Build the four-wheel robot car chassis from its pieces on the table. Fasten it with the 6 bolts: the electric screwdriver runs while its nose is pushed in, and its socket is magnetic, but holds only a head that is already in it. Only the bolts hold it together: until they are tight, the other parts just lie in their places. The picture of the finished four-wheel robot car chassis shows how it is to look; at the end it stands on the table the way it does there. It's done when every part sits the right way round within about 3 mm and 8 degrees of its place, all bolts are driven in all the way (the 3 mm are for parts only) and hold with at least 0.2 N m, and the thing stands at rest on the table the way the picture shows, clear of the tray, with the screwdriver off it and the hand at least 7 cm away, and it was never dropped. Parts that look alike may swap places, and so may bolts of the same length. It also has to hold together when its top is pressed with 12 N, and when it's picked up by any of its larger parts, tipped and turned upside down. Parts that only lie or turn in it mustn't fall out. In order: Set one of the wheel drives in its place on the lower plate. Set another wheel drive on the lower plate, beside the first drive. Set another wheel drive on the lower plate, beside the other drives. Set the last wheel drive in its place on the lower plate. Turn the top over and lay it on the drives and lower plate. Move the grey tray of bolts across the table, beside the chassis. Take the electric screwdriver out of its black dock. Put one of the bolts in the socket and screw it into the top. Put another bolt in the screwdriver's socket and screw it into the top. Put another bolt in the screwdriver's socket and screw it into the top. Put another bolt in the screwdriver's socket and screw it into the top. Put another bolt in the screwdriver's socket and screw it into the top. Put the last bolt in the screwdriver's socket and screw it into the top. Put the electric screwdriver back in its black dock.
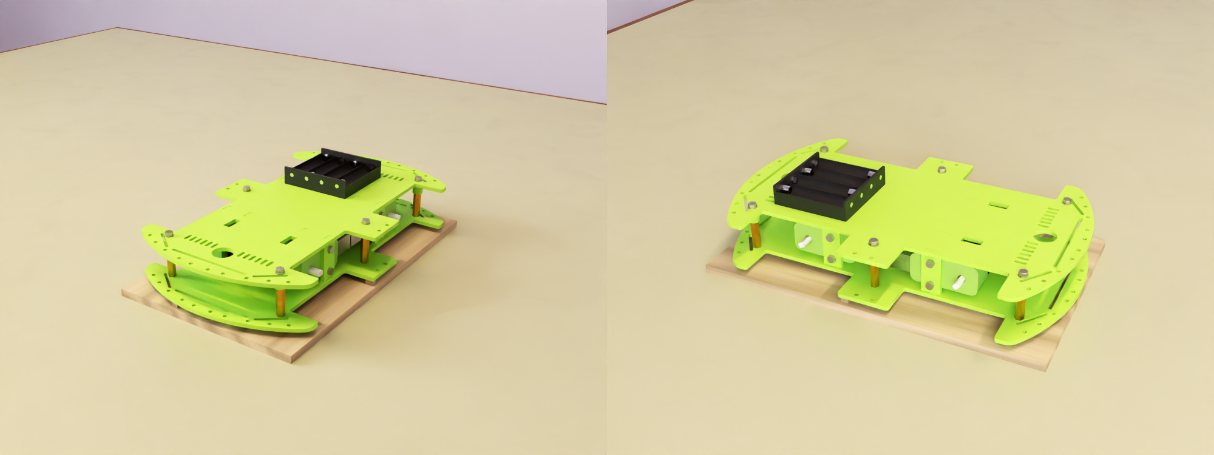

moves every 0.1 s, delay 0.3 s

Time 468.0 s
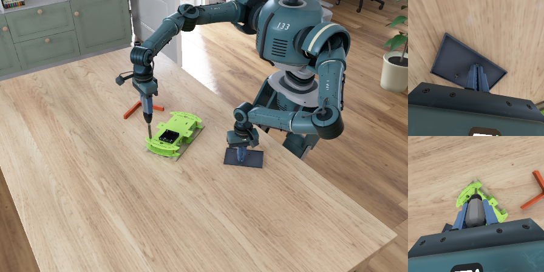C538 R449707559500600499447501585031e486643623 L537752539500600500401500484002e595677495

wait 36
R500501500 L500496500
R500505500 L501488499
R500506500 L500475498500501500500
R500507500 L499463497500502500500
R500507500 L494463500502508502500
R500507500 L488473505504517503500
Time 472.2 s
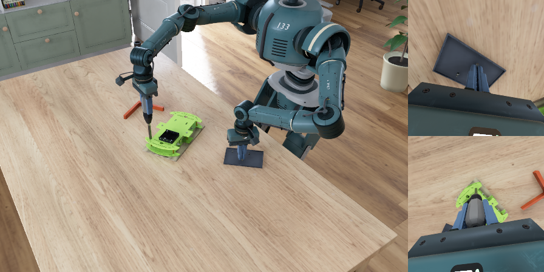C538 R449707559500600499447501585031e486644623 L537748538500600500401500484002e596676495

L480486511506527505500e490492500
R500506500500500500500 L473495515507534508500
L470498517507537510500
R500506500 L470499517506537511500
